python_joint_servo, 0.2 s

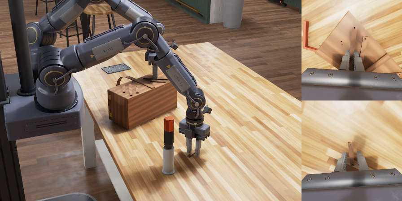R joints 8 65 -24 75 4 36 -55, 538 -355 774, 0 0 -100, 56 -83 0, 26. L joints -44 65 -46 81 27 54 152, 533 52 928, 0 0 -100, -47 -88 0, 10. Torso joints 581. Base. Camera -92 -1621 1673, 30 85 -44, 94 -34 -1
right.servo_j([0.141, 1.135, -0.413, 1.304, 0.070, 0.630, -0.958])
right.gripper.move(0.026)
left.servo_j([-0.765, 1.136, -0.798, 1.413, 0.477, 0.941, 2.647])
left.gripper.move(0.010)
torso.move(0.581)
base.move(0.000, 0.000, 0.000)

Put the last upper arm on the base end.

right.servo_j([0.137, 1.138, -0.418, 1.308, 0.072, 0.619, -0.948])
right.gripper.move(0.000)
left.servo_j([-0.762, 1.142, -0.793, 1.413, 0.481, 0.935, 2.646])
left.gripper.move(0.000)
